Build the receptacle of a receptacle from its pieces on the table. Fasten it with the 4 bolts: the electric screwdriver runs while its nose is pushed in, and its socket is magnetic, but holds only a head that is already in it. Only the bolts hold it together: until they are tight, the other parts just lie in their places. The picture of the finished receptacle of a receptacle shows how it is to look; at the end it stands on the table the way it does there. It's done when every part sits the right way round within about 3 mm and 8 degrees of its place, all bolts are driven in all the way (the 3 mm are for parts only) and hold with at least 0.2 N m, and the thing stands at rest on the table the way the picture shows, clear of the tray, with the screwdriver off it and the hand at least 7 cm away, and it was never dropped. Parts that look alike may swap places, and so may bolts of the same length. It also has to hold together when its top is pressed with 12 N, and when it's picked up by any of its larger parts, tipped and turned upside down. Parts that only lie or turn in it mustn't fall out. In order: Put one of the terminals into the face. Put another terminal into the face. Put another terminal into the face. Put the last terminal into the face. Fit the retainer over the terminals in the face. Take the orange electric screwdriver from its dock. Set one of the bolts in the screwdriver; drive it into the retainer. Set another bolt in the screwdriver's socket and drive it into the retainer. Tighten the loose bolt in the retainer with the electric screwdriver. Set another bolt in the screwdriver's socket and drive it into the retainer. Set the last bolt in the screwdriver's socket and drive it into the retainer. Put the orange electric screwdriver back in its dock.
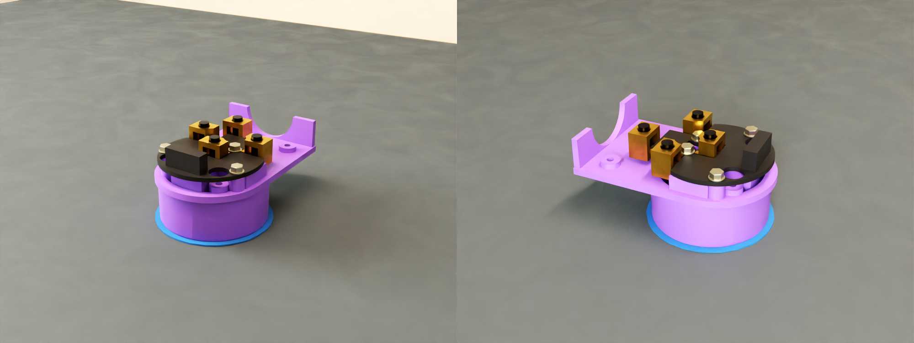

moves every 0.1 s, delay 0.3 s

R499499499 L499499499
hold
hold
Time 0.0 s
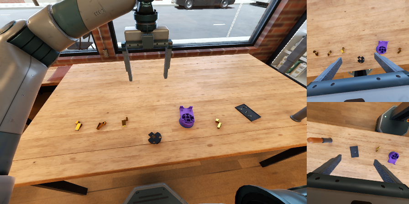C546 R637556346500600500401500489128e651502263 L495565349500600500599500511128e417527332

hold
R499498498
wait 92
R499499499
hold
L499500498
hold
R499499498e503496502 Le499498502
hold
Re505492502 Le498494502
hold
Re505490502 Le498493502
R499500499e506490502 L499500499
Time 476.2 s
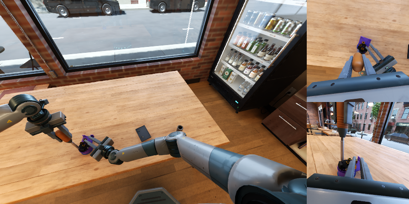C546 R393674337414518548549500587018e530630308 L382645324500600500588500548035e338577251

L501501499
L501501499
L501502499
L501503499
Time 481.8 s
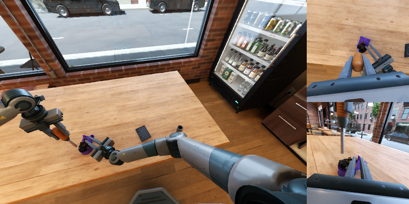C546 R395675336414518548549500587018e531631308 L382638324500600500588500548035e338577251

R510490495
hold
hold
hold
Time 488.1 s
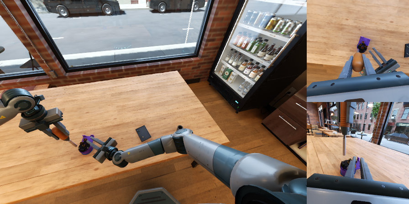C546 R401668333414518548549500587018e539630312 L382638324500600501588500548035e338577251

R539502506494499482500
R553503510491498476500e523443555
R562504511489498471503
R568505512488497468500
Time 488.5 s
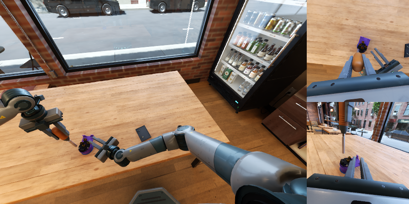C546 R405669334416526548549499587018e541628315 L382638324500600501588500548035e338577251

R570505512487497467495
R571505512487496467500
R571503512486496467500
R571504512486496467500
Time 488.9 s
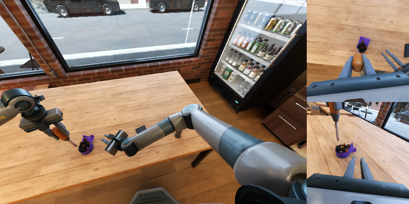C546 R424670337427555541546495589021e549609332 L382638324500600500588500548035e338577251

R571504512486496467500
R572505513485495467500e485419514
R572504513485495468503e491438508 Le500501502
R569503513485496470500
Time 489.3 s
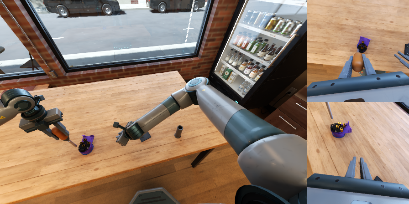C546 R447672341450582528540493592016e551580345 L382638323500600501588500548035e338577251

R565501511486496472495
R553500509488496477500e497485500
R539500505490497482500e504503500 Le501501501
R524499502493498489500
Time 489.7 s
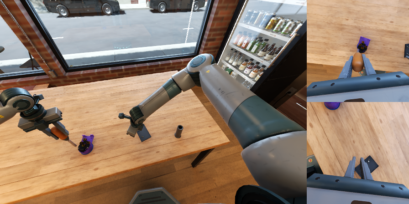C546 R469673345480597512533495594017e550557349 L382637323500600501588500548035e338576251

R513500500
hold
hold
hold
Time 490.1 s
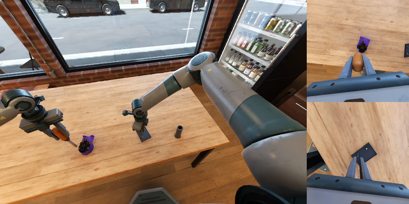C546 R482675347499600500529500596014e550555349 L382638323500600500588500548035e338576251

hold
hold
hold
hold
hold
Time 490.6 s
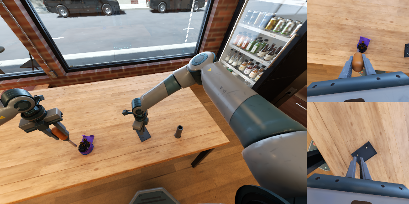C546 R482674347500600500529500596014e550555349 L382638323500600500588500548035e338577251

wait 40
R502500499
R502504499500501500500
R502510499
R501519499501503500500
R501527498501503500500
R501530498501503500500
R501529498500502500500
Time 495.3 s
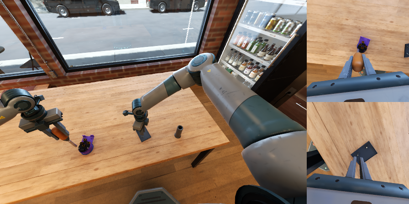C546 R482676347500600500530500595014e550556349 L382638323500600501588500548035e338577251

R501522499
R502515499
R502508499
hold
